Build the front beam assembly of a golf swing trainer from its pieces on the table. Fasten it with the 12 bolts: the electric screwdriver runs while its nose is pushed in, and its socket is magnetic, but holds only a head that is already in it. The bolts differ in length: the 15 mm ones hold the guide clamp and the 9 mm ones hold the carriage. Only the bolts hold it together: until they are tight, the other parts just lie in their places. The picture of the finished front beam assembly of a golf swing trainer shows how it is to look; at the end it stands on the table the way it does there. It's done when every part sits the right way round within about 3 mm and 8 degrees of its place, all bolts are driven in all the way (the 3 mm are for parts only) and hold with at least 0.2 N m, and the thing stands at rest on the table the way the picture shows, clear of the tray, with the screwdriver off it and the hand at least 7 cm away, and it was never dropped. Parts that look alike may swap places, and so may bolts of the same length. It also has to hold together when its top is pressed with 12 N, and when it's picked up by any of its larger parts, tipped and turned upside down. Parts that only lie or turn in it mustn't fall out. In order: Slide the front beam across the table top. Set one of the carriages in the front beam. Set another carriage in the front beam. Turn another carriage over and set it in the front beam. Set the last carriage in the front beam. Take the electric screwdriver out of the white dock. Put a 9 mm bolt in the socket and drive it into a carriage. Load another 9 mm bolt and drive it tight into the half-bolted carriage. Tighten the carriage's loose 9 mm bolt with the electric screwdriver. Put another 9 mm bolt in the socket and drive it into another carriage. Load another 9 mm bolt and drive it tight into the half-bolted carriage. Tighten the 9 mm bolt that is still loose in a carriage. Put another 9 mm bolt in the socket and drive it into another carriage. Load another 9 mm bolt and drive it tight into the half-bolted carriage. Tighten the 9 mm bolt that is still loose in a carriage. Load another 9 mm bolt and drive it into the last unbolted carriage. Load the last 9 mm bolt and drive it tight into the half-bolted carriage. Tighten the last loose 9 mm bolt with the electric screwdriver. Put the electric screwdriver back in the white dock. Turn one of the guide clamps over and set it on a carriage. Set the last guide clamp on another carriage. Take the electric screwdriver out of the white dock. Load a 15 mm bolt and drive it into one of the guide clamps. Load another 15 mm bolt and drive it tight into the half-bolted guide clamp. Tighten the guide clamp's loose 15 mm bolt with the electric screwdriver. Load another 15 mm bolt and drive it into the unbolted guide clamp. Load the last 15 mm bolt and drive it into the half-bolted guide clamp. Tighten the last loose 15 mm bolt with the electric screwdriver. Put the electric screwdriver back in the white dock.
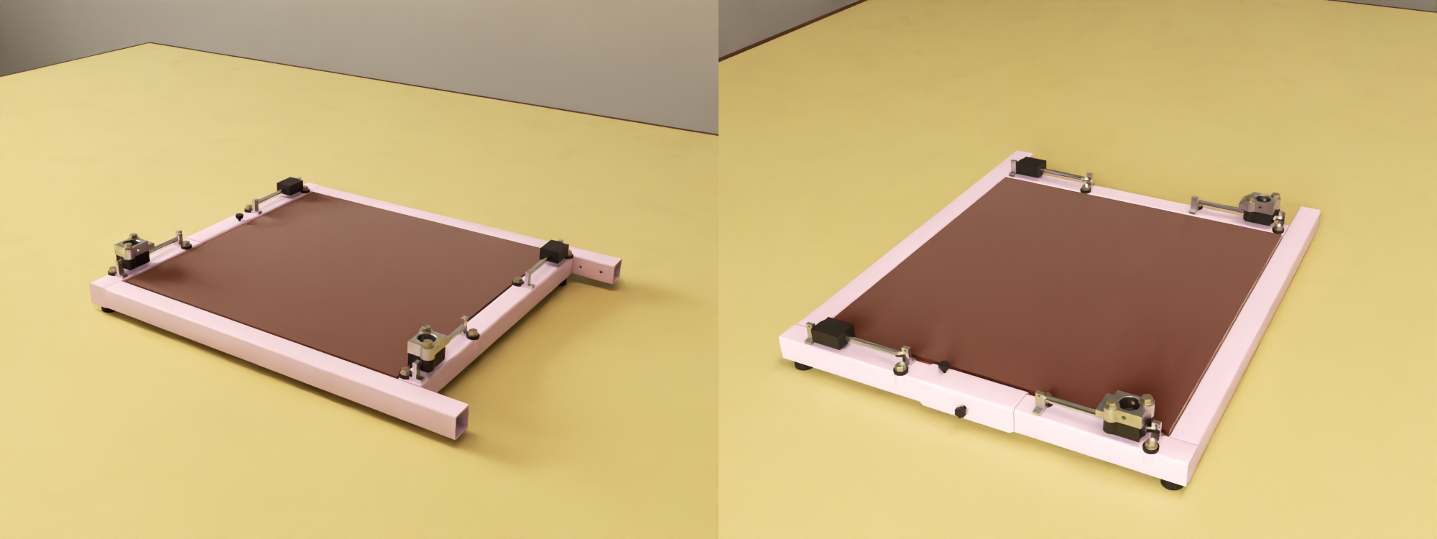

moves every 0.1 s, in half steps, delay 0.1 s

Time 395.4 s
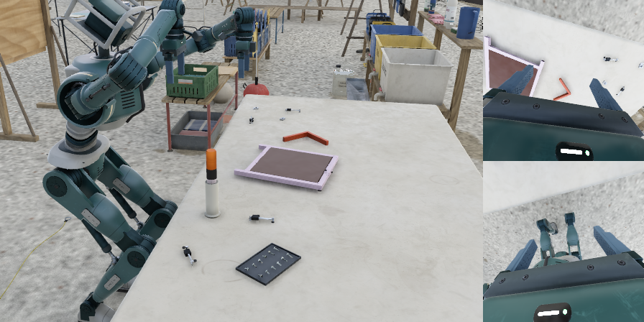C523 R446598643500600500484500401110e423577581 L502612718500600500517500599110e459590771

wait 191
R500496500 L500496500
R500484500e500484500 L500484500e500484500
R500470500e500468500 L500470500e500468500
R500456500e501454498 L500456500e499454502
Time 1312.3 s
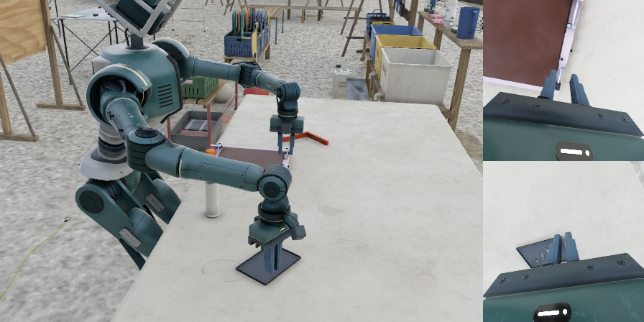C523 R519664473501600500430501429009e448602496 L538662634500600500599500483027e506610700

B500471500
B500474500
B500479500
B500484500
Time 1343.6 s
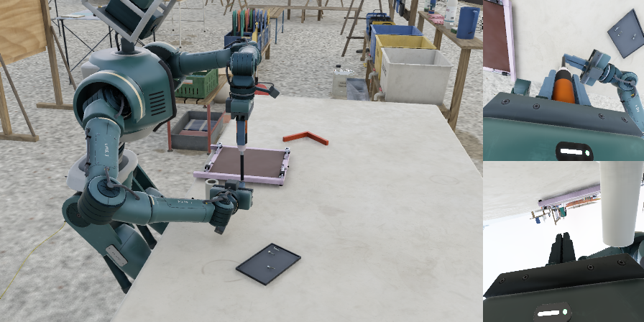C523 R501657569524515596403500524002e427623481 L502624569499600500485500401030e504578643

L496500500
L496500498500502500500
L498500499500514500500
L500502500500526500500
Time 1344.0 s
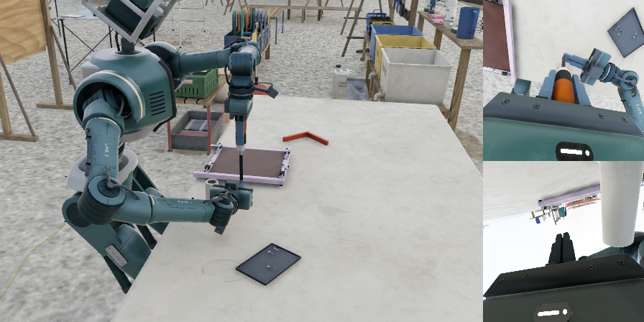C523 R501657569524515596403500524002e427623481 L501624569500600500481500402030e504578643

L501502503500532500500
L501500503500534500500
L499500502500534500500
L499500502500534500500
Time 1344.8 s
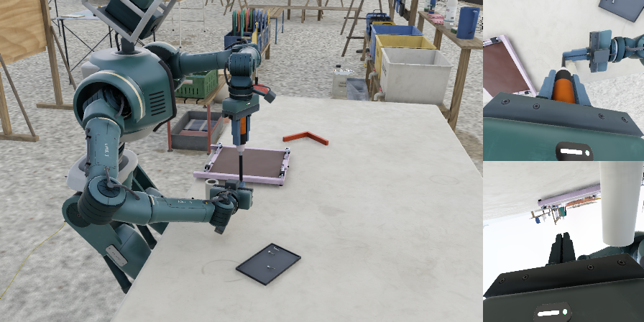C523 R501656569524514596403500524002e427623481 L501624569500600500436500423030e504579643

L504500500500534500500
L504500502500534500500
L503500504498534499500
L502500505499534497500
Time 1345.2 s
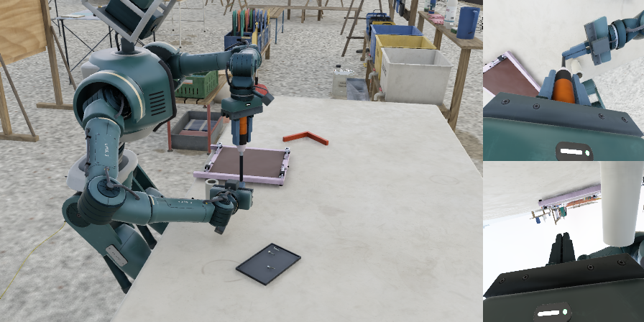C523 R501657569524515596403500524001e427623481 L502624569499600500418499442030e504580644

L500500504501534498500
L498502504501534498500
L497502501501534498500
L496500498501532498500
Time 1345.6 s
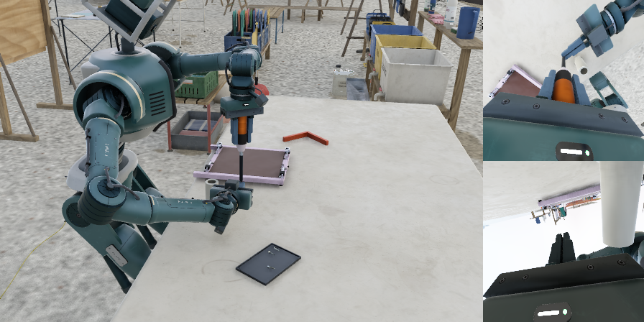C523 R501657569524515596403500524001e427623481 L501625570500600499405500468030e505581644

L499500497503520499500
L503502499
L503502499500476500500
R500498500502500501500 L502500501500448500500
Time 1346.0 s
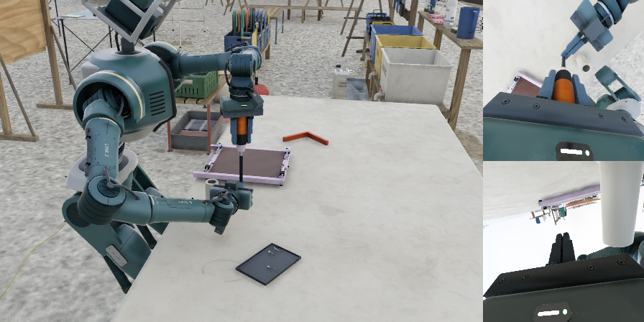C523 R501657569524515596403500524001e427623481 L501625569500600500406500467030e504581643

L500500500500436500500
L498502499501436498500
L498502499501436498500
L498500499501434498500
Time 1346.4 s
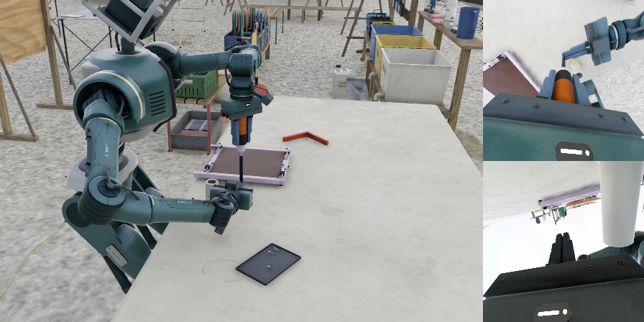C523 R501657569524515596403499524001e427623481 L501625569500600500431500427030e504580643

L500500500500434500500
L501500498500434500500
L501500498500434500500
L499500497501438498500
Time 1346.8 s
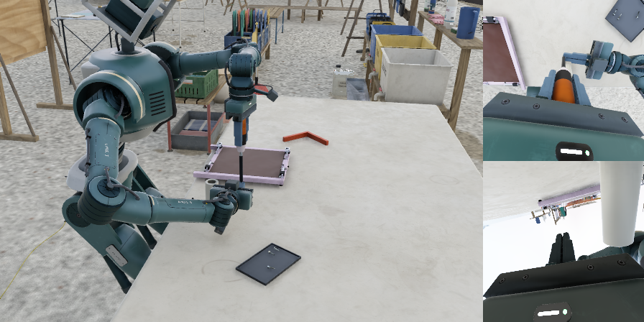C523 R501657569524514596403500524002e427623481 L501625569499600500474500403030e504578643

hold
L500502500500498500500
L502502501500508500500
hold
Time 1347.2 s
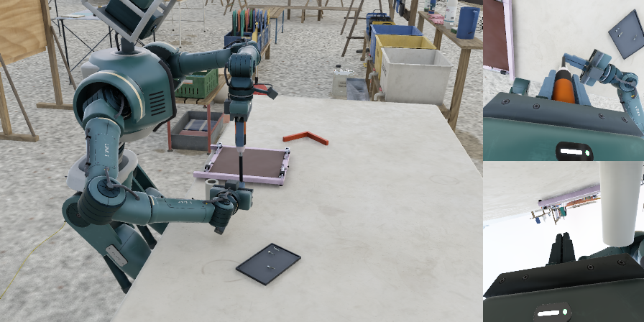C523 R501657569524514596403499524001e427623481 L501625569499600500486500401030e504578643

L500500500
hold
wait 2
Le498484504
hold
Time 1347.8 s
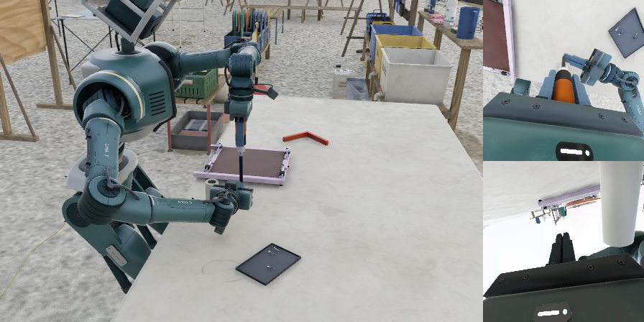C523 R501657569524514596403499524001e427623481 L501625569499600500485500401030e503577643

hold
hold
hold
hold
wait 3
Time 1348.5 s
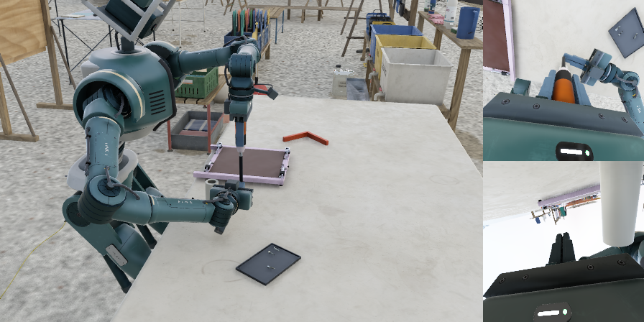C523 R501657569524514596403500524001e427623482 L501625569500600500485500401030e503576643

hold
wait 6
L500498500
R500500500500500500514 L500496500
R500500500500500500506
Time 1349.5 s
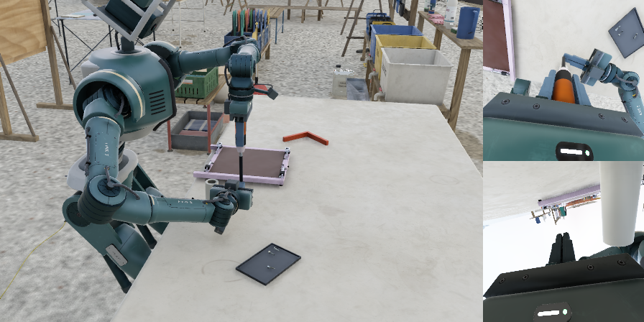C523 R501657569524514596403500524002e427623482 L501625569500600500485500401030e503576643

L502494501
L500490500
L500482500
L500476500498502499500
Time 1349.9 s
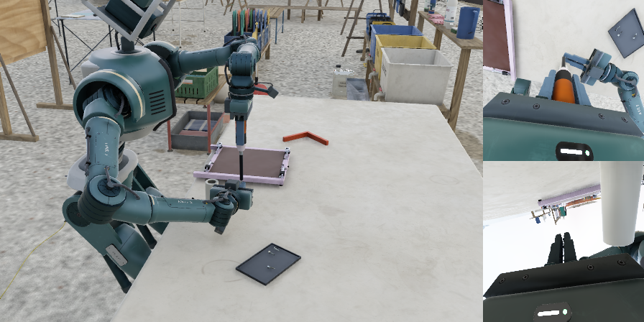C523 R501657569524514596403500524004e427623482 L501622569500600500485500401030e503575643

L500474500
L500480500
L501488498
hold
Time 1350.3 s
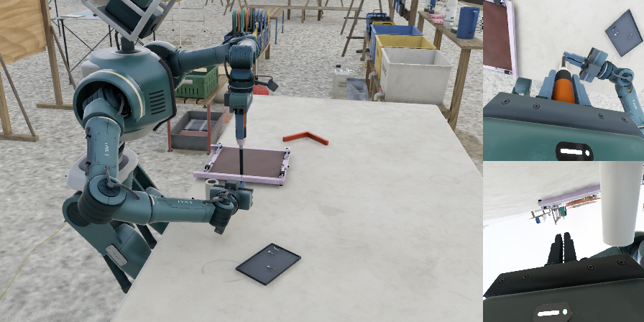C523 R501657569524514596403499524004e427623482 L501619569500600500484500401030e503573643

hold
hold
hold
hold
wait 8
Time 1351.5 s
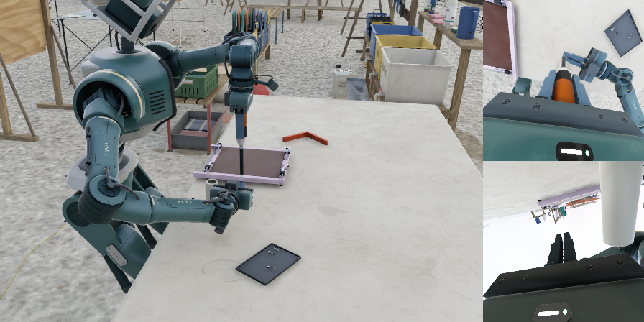C523 R501657569524514596403499524004e427623482 L501619569500600500484500401030e503573643

hold
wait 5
R499500497 L499496502
R498500492 L499492502
R495498484498500499500 L500490500
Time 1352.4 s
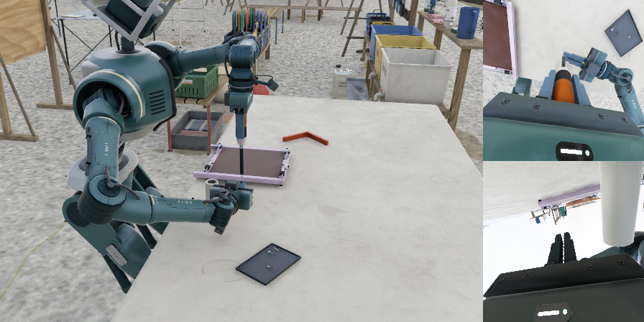C523 R501657569524514596403499524004e427622481 L501619569500600500484500401030e503573643

R496496473496500498500 L501490503
R501496460489498494505 L503492511
R509496450477496488500 L510498528
R517500443464492483500 L519502549
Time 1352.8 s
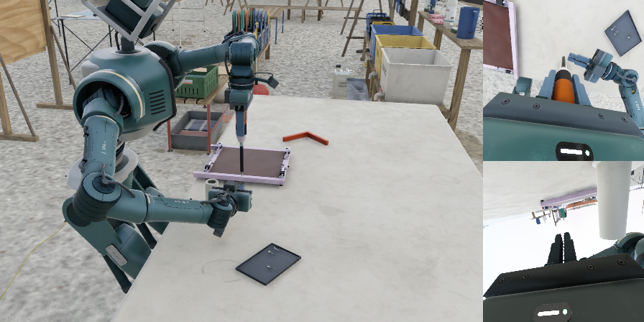C523 R501656562523519595403504523008e425618479 L502617570500600500484500401030e503572646

R524506443452488479500 L528504570
R530510441445484475500 L537506584
R535512439444480474500 L538508589
R536514438443476476500 L537508588
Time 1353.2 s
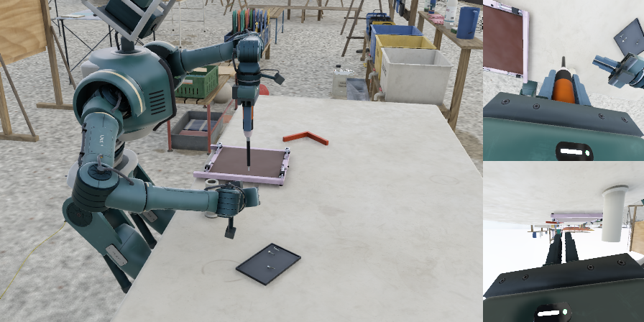C523 R506657549520548585404526508008e428611478 L508619586500600499484499401030e506574663

R534512437442474478500 L537506588
R535512435442472482500 L537504588
R538512434444468486500 L537506586
R535516435445464488500 L539508587
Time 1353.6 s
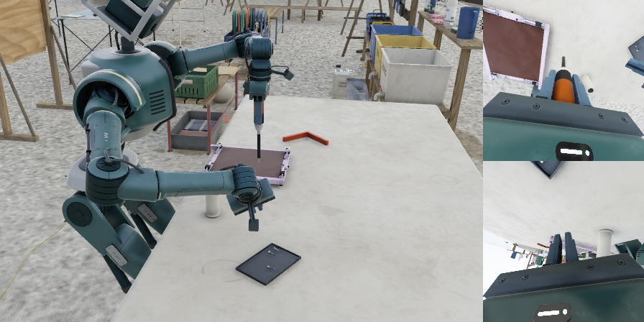C523 R514660535515577562411537475008e436609480 L516620605500600500484500401030e505577680

R532524437444462490500 L540508590
R529532443447460494500 L538508589
R529542447447458497500 L538510589
R527542451452460501500 L537512586
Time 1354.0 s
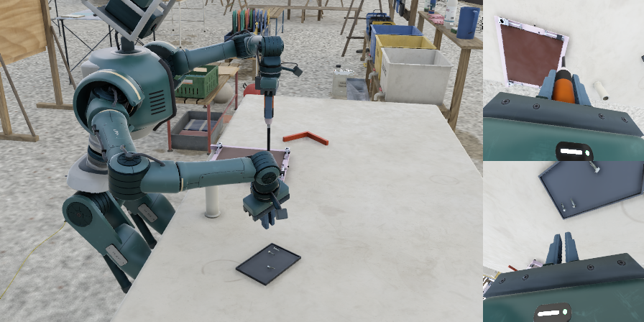C523 R521666522506595530426524438008e448609484 L525622624500600500484500401030e501581696

R521536457458466502500e543494521 L537512586
R515528467467474503500 L538510589
R508518481478484502500 L536510590e470508552
R505510491490492501500 L537510591
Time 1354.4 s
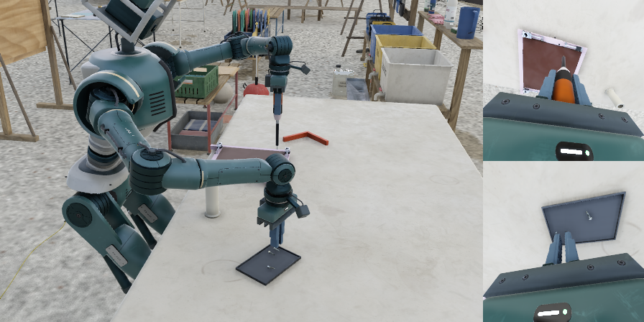C523 R525673514501600503442503419008e455608488 L533625643500600500484500401030e495584708

R502504496497496501500 L540508590
L537508586
L528508574
L520510559
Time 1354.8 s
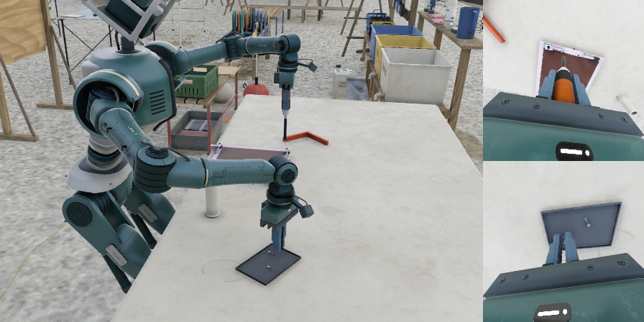C523 R525674513500600500444500417008e456607488 L541627662500600500484500401030e489586716

L513512539
L508512523
L501510510
L499506502
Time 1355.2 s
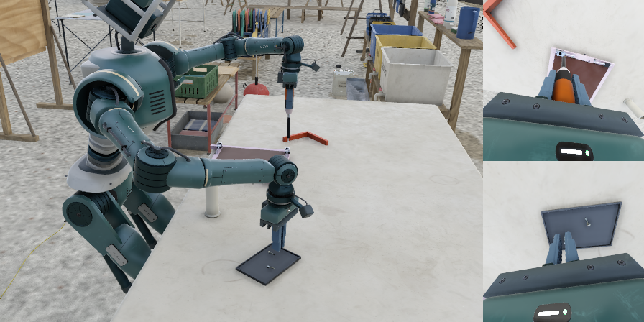C523 R525674513500600500444500417008e456607488 L543630669500600500484500401030e488587718

hold
hold
hold
hold
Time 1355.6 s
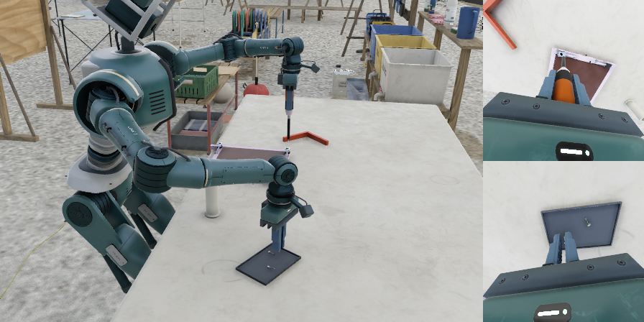C523 R525674513500600500444500417008e456607488 L543631669500600500484500401030e488587718

hold
hold
hold
hold
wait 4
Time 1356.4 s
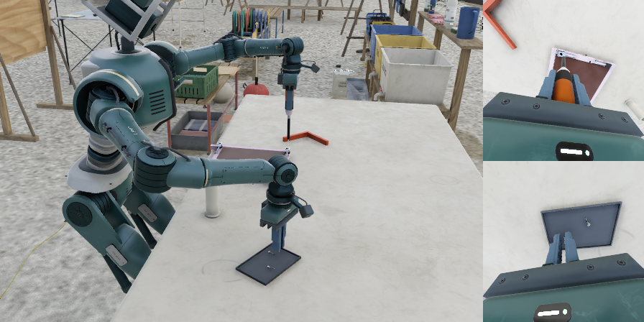C523 R525674513500600500444500417008e455607488 L543631669500600500484500401030e488587718

hold
hold
hold
hold
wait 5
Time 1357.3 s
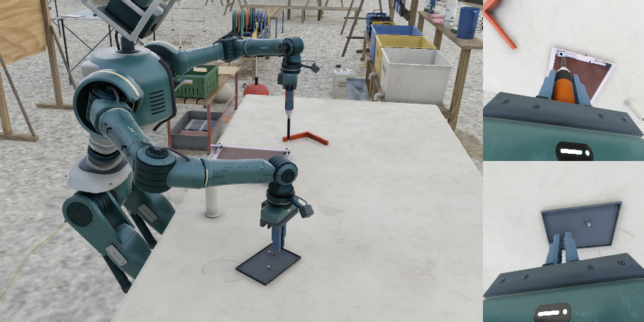C523 R525674513500600500444500417008e456607488 L543631669500600500484500401030e488587718

hold
hold
hold
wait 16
L500500500
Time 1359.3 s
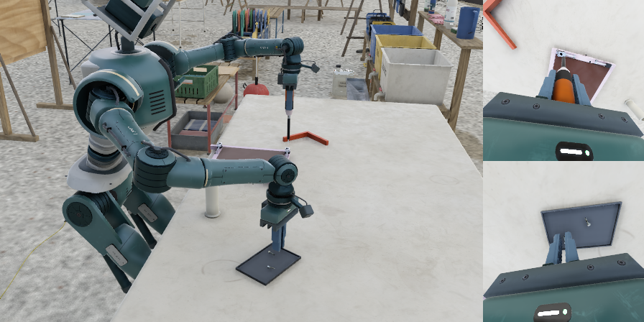C523 R525674513500600500444500417008e456607488 L543631669500600500484500401030e488587718

L502504501
L502508501
L504512500
L504516500
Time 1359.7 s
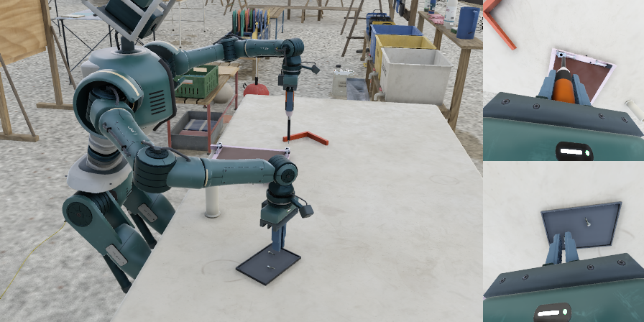C523 R525674513500600500444500417008e456607488 L544633670500600500484500401030e488588718

L503518499
L500516500
L500510500
L503506499
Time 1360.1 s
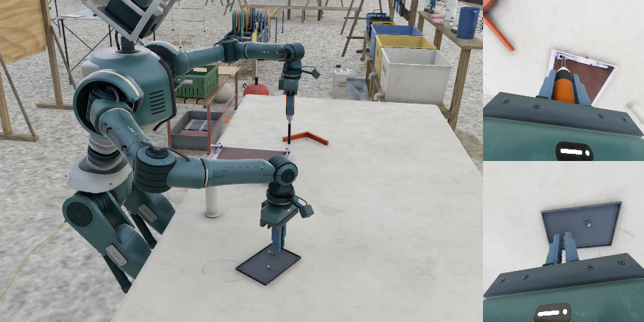C523 R525674513500600500444500417008e456607488 L544636670500600500484500401030e488589718

hold
hold
hold
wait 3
L498500499
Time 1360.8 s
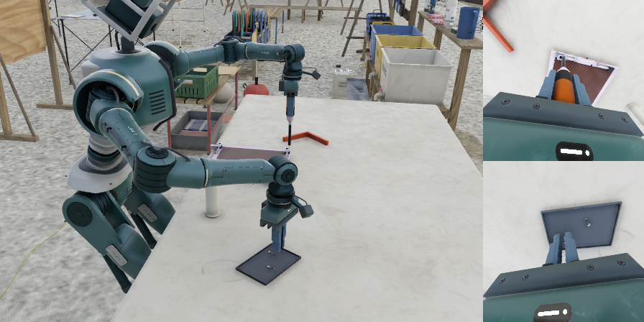C523 R525674513500600500444500417008e456607488 L545637669500600500484500401030e488590718

L497504501
L497504501
hold
L500502500
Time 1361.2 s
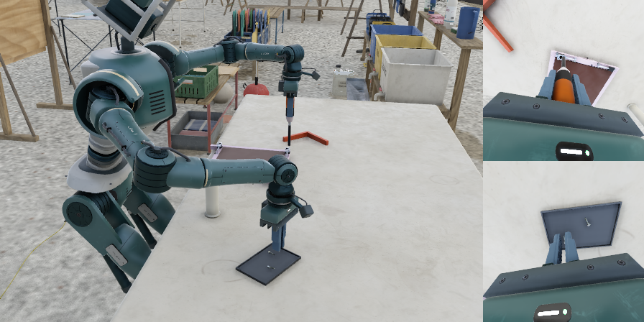C523 R525674513500600500444500417008e456607488 L544637669500600500484500401030e488590718

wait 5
L499502502
hold
L497502501
L498500499502498501500
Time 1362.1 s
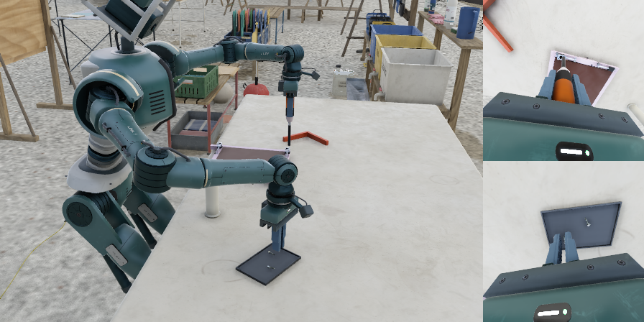C523 R525674513500600500444500417008e456607488 L544637669500600500484500401030e487590719

L499502497
L502500496
L503498499
hold
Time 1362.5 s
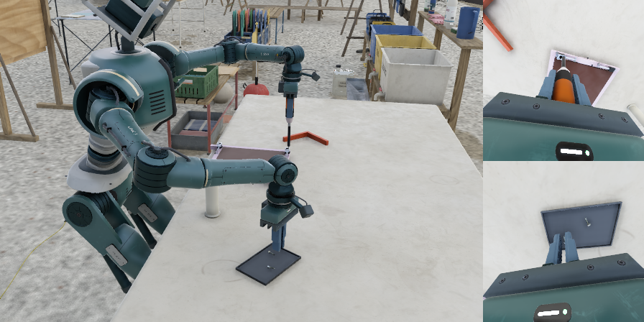C523 R525674513500600500444500417008e456607488 L544638669500600500485500401030e488590718

L501498503
hold
hold
hold
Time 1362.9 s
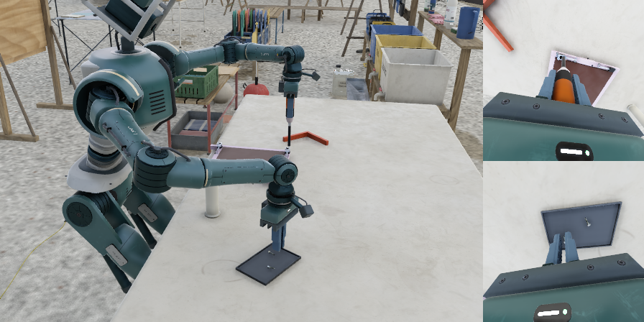C523 R525674513500600500444500417008e456607488 L544638670500600500485500401030e488590718

Le505542496
hold
L500504500
R500496500 L502502496
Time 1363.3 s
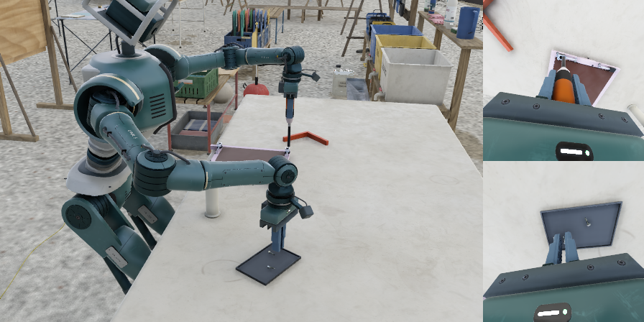C523 R525674513500600500444500417008e455609488 L544638670500600500485500401030e488596718

L501506498
hold
L500500500
hold
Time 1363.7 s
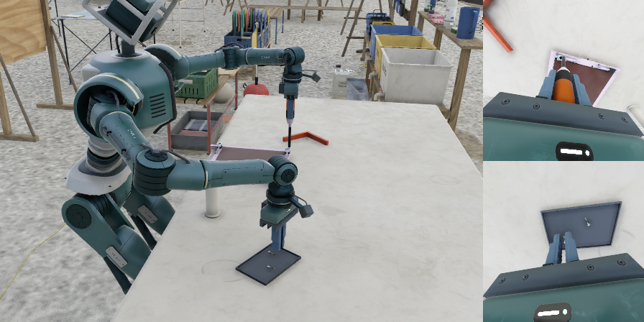C523 R525674513500600500444500417008e455609488 L544639669500600500485500401030e489596718

L500502500
L501502498
L501502498
L500502500
hold
